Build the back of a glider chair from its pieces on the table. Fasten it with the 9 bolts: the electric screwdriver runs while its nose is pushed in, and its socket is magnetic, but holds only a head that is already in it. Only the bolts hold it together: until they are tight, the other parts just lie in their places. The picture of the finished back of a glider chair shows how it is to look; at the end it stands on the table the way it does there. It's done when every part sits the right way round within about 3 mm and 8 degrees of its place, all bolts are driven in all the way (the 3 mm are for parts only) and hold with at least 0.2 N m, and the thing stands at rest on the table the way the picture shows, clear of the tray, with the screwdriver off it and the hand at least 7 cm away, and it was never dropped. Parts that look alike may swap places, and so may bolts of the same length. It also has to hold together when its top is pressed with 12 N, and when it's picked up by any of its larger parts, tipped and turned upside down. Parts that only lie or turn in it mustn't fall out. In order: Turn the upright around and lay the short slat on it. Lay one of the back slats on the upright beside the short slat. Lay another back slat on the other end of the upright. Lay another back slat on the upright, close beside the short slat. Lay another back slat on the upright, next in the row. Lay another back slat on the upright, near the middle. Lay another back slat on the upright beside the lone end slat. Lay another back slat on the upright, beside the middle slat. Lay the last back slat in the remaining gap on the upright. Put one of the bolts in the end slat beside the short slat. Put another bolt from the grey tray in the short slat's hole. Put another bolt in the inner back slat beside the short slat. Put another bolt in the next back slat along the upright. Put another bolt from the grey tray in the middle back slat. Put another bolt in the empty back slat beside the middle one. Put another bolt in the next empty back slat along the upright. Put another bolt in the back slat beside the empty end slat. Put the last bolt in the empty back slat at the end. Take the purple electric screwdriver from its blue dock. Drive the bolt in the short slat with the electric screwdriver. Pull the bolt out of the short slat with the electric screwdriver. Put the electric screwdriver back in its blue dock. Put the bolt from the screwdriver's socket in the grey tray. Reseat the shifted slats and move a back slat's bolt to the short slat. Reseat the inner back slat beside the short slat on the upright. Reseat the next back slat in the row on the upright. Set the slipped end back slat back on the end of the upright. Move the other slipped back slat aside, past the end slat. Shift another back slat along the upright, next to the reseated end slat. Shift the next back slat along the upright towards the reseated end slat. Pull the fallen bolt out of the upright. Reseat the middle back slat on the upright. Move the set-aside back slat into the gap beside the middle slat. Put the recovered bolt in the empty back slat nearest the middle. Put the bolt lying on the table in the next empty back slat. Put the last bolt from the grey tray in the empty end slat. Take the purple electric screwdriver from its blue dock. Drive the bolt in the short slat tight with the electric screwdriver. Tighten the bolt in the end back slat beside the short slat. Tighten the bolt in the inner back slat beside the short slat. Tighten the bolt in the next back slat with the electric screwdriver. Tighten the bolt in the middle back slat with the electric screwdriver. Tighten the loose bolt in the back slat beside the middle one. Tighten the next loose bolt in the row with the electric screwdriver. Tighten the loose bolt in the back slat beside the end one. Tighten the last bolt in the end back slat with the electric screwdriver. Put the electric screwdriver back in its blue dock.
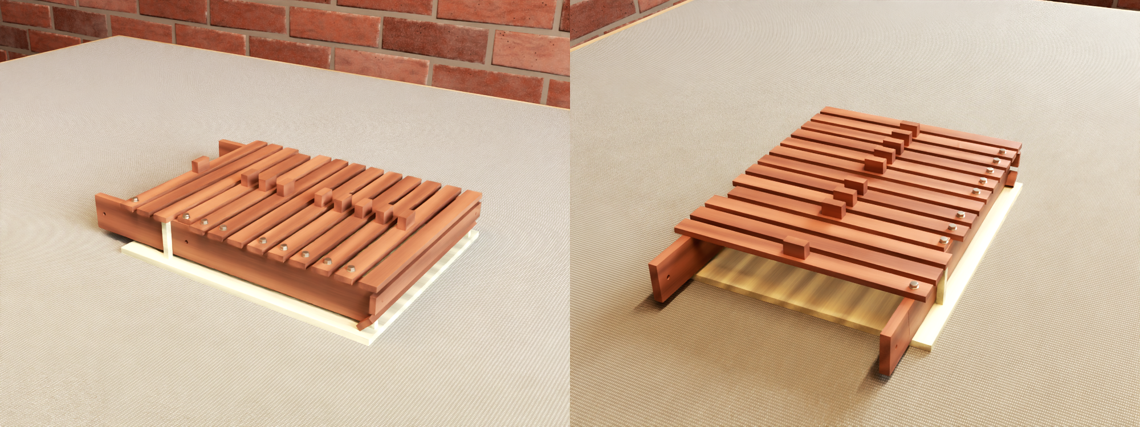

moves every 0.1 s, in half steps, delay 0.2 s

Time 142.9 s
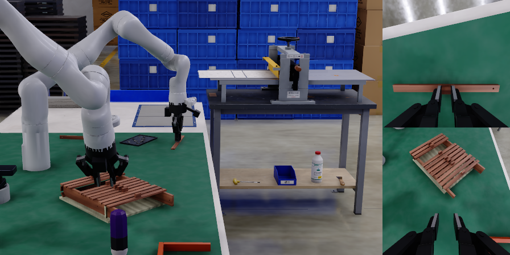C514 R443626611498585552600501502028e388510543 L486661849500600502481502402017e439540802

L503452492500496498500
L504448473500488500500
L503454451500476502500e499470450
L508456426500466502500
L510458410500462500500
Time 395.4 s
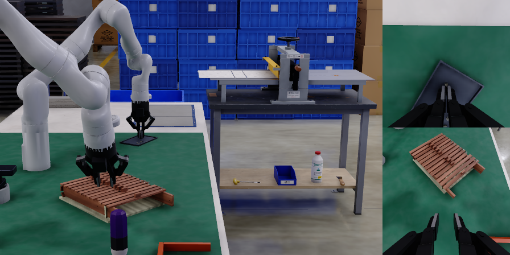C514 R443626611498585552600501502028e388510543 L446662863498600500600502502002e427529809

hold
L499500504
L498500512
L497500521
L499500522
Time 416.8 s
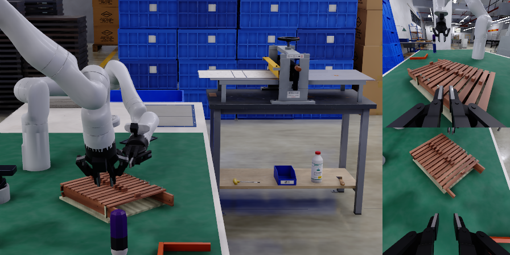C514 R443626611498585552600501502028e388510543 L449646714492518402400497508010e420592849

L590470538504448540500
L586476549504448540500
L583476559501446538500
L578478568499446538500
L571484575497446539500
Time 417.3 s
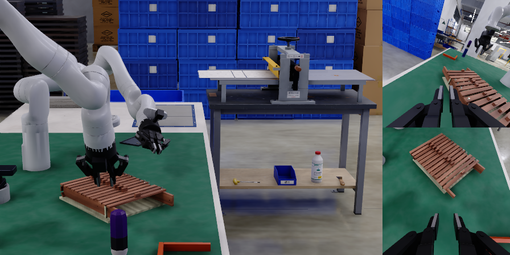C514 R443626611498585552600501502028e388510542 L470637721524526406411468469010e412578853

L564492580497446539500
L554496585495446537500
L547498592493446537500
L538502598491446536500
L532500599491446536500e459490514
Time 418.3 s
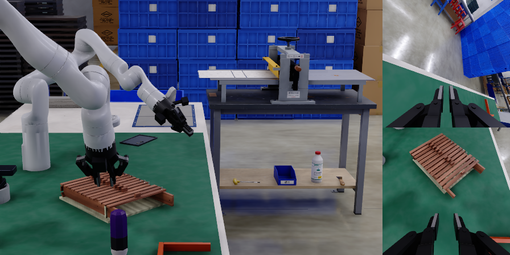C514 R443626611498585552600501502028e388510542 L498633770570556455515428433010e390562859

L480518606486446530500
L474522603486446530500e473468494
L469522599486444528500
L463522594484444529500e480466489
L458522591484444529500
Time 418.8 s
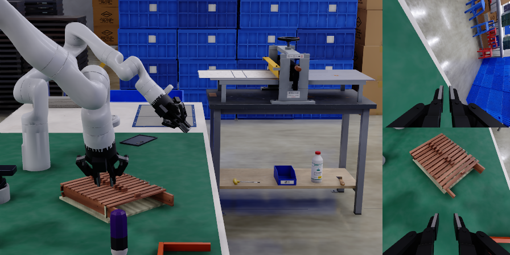C514 R443626611498585552600501502028e388510543 L494637798567572482563431464010e381556859

L452522587484444529500e484468488
L448522580483444527500
L444522576483444527500
L441522567483444527500e495480491
L436522559483444527500
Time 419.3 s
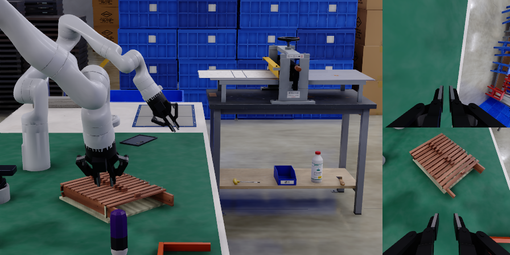C514 R443626611498585552600501502028e388510543 L484642820553584499584447509010e375547856

L434522552483444527500
L435518541483444527500
L434516531484444529500e509488493
L433516523484444529500
L431516516483444527500
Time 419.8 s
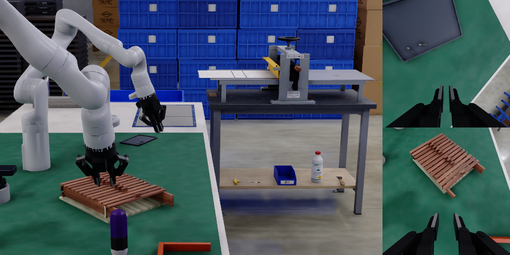C514 R443626611498585552600501502028e388510543 L465648838527596507573475564010e373542853

L436516507485448524500
L448520501487458522500
L469522498492474515500
L486522498495488509500
L498514500
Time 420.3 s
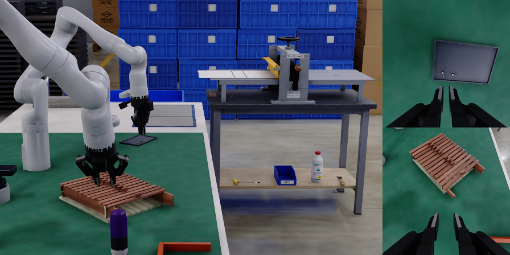C514 R443626611498585552600501502028e388510543 L450652842505600501540497592010e375540852

L500508502
hold
L500502498
hold
hold
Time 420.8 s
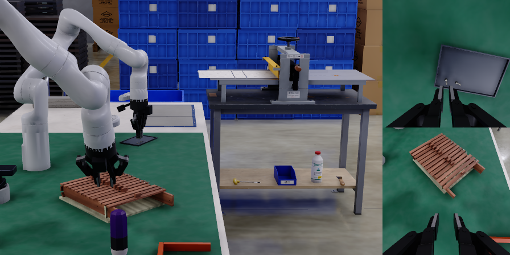C514 R443626611498585552600501502028e388510543 L447656842499600498532502595010e376542853

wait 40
L498504502
L492514503e495512509
L490522503
L492522501
L496518503
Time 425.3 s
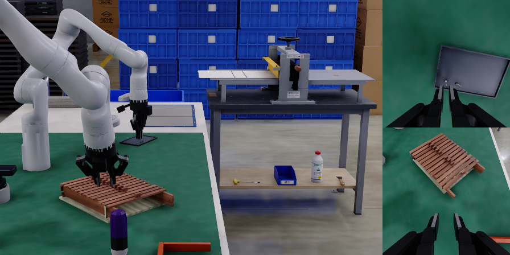C514 R443626611498585552600501502028e388510543 L446657842499600498532502595010e376543854

L496516501
L498510500
L500506500
hold
L500502500
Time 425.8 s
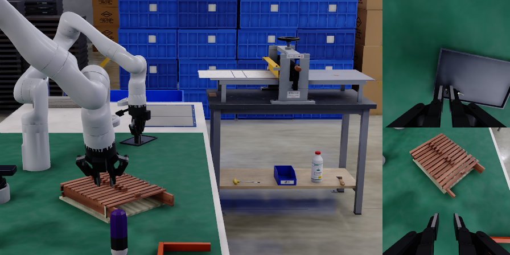C514 R443626611498585552600501502028e388510543 L445662842499600498532502595010e376546855

L500502500500500500495
L500502500500500500495
L500502500500500500495
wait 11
L500498500
L500490500
L499482504
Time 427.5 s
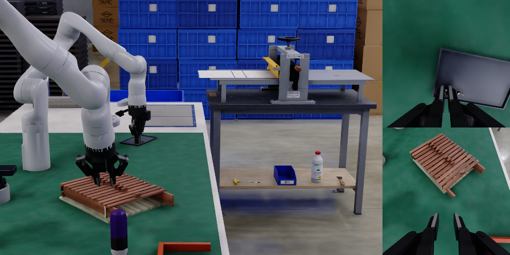C514 R443626611498585552600501502028e388510543 L445662842499600498532502595006e376546855

L492482515
L487492520
L487502520
L492510513
L493514507
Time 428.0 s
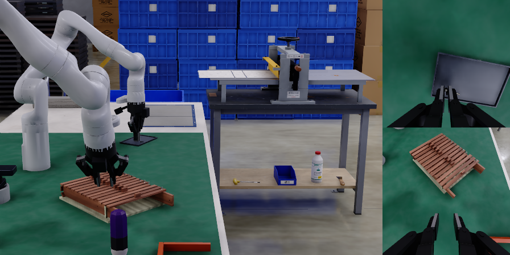C514 R443626611498585552600501502028e388510543 L444659844499600498532502595006e373544855

L498512502
L500508500
L502504498500500500504
hold
hold
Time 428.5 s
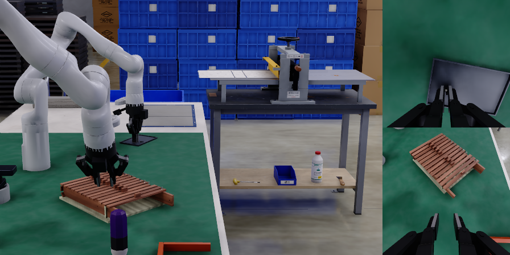C514 R443626611498585552600501502028e388510543 L442662847499600498532502595006e373546856

hold
L498500502
L492500503
L487500506
L488500504
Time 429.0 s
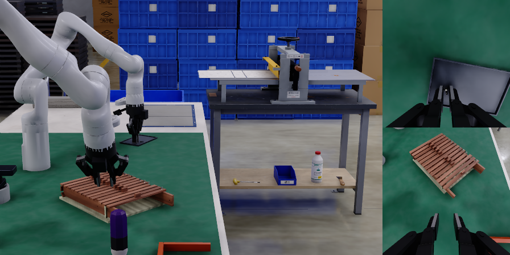C514 R443626611498585552600501502028e388510543 L442662846499600498532502595010e373546856

L494500501
L498502500
hold
hold
L500502500500500500495
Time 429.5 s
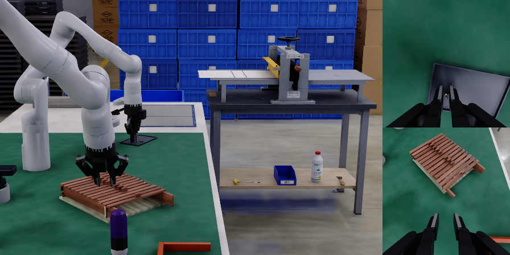C514 R443626611498585552600501502028e388510543 L440662847499600498532502595010e371545856

L500502500500500500495
L500502500500500500495
hold
L498498500
L498488500e494498501
L496478501
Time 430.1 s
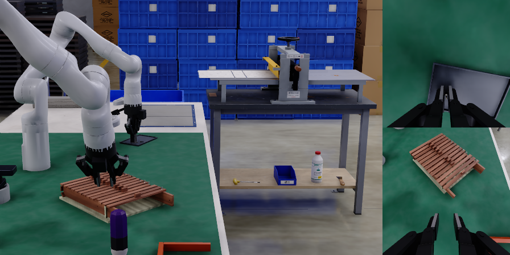C514 R443626611498585552600501502028e388510543 L440662847499600498532502595006e371545856

L494474501
L490480499
L492486499
L494492501
hold
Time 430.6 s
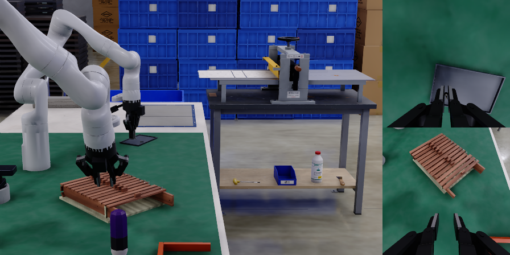C514 R443626611498585552600501502028e388510543 L438657847499600498532502595006e368543855

hold
L500500500
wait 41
L500488500
L502470500500498500500
L525462490501490494500
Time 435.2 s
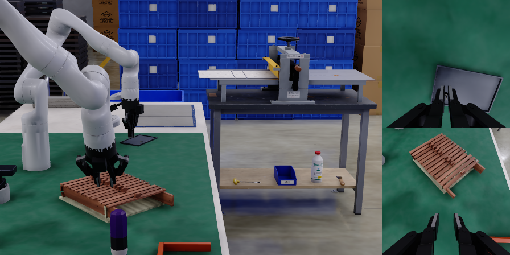C514 R443626611498585552600501502028e388510543 L437656847499600498532502595006e367542854

L555470472502480484500
L574478453501474478500e516480486
L574482449499470476500
L571484442494472475500
L568480434490474475500
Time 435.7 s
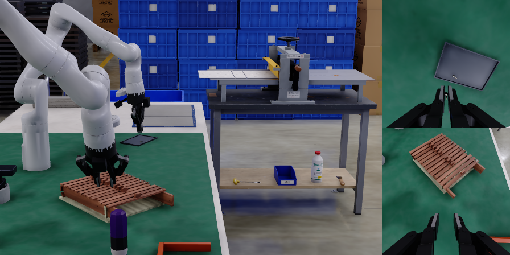C514 R443626611498585552600501502028e388510543 L449649841512599500516498599006e368537851

L566478422487476476500
L563478413483476476500
L558480405481478476500e518482483
L550480398477482479500
L544480393471484482500
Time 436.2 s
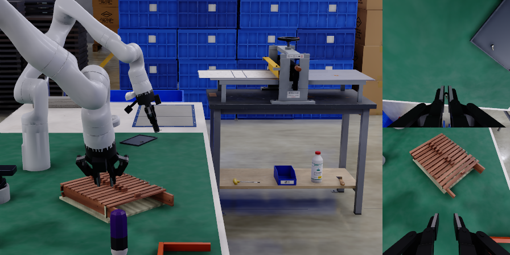C514 R443626611498585552600501502028e388510543 L465644823531595496494506600006e374530845

L536484394470484484500
L528488393466486489500
L517490391464488491500
L509492390461490495500
L503494389460492500500
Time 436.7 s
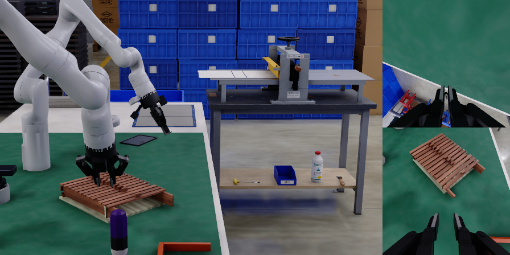C514 R443626611498585552600501502028e388510543 L477639793548585477480536591006e381527841

L495498392458494504500
L487504389457494508500
L479506394455494512500
L471508393452496519500
L464510398453498525500
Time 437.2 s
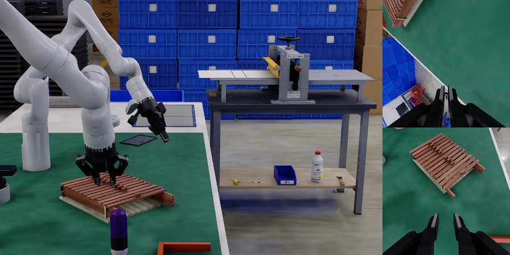C514 R443626611498585552600501502028e388510543 L476639763548573451472565570006e389533843

L459510405454500529500
L453510412454500533500
L449512420455500539500
L446512429456502545500
L447510441459504550500
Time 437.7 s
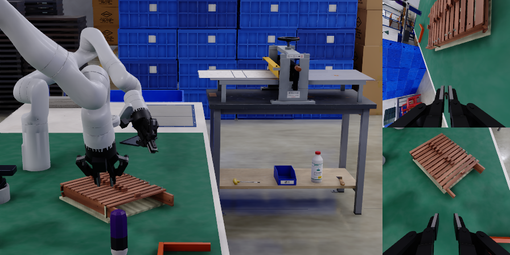C514 R443626611498585552600501502028e388510542 L465641738533557424451579537006e397561856

L446510449463504554500
L450508457467506555500
L453506464470506557500
L460504471472506560500
L462506473476508562500
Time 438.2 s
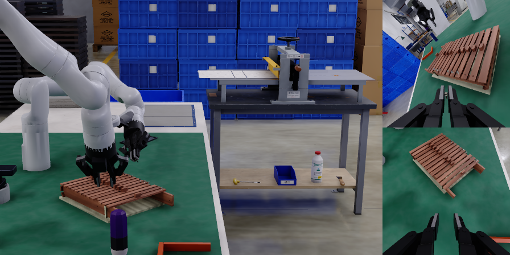C514 R443626611498585552600501502028e388510543 L451644723508536407418555515006e401596860

L468510472480508559500
L476512473485508549500e521566477
L485514476492504527500e513556480
L494510483497502510500e507534489
L496506488
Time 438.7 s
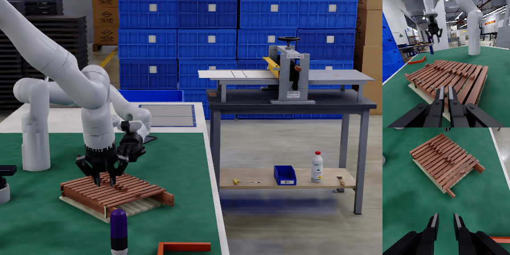C514 R443626611498585552600501502028e388510543 L443646716489518402402514514006e406616855

L499504494
hold
hold
hold
hold
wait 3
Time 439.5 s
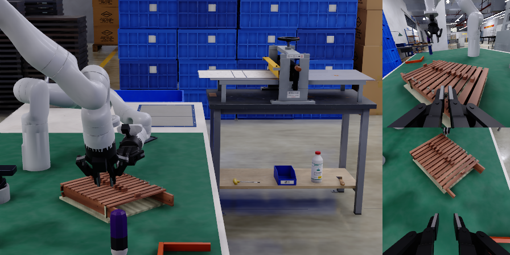C514 R443626611498585552600501502028e388510543 L442647714487516402401509514006e407621853

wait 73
L500502500
L500508500
L500510500
L500510500
L500508500
L500506500
L500504500
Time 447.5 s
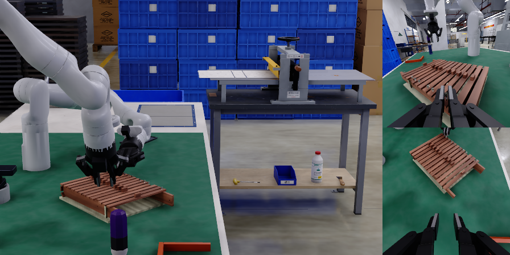C514 R443626611498585552600501502028e388510543 L442649714487516402401509514006e407622853

hold
hold
hold
L500500502
L498500502
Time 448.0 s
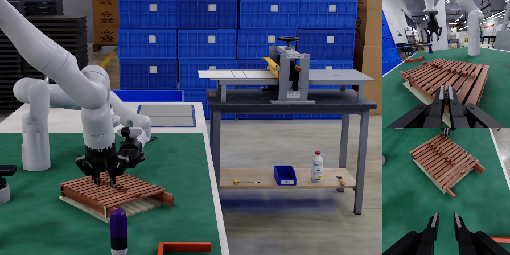C514 R443626611498585552600501502028e388510543 L442650714487516402401509514006e407623853

hold
L498500500
L498500498
hold
L500500498
L502500498
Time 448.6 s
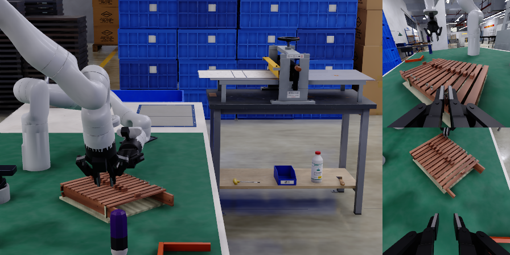C514 R443626611498585552600501502028e388510543 L441650714487516402401509514006e407622853

L504500499
hold
hold
L500502500
L498504500
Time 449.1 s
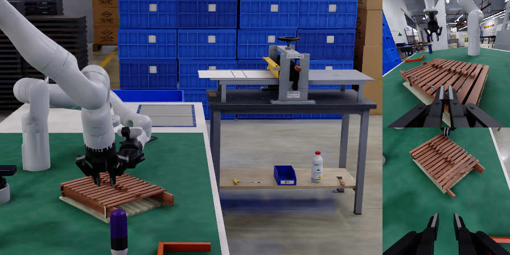C514 R443626611498585552600501502028e388510543 L442650714487516402401509515006e407622853

L498504500
L498504500
L500504500
hold
hold
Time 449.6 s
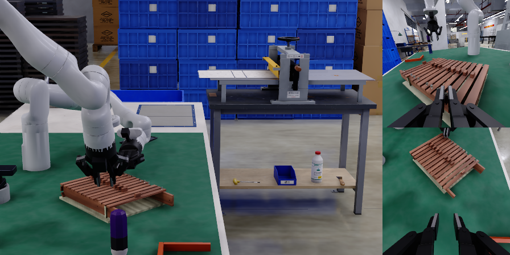C514 R443626611498585552600501502028e388510543 L441651714487516402401509514006e407623853

hold
hold
hold
hold
hold
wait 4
